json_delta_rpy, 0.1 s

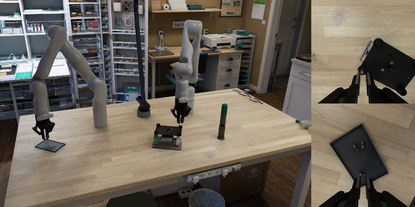R 184 -682 54, 0 0 -100, 31 -95 0, 11. L 436 89 156, 1 0 -100, 1 -100 0, 13. Camera 1773 -578 891, -86 33 -39, 35 94 1

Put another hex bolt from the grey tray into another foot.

{"right": {"position": {"x": 0.2, "y": -0.9, "z": 0.1}, "rotation": {"roll": 0.0, "pitch": 0.0, "yaw": 5.7}}, "left": {"position": {"x": 0.0, "y": -0.1, "z": 0.0}}}
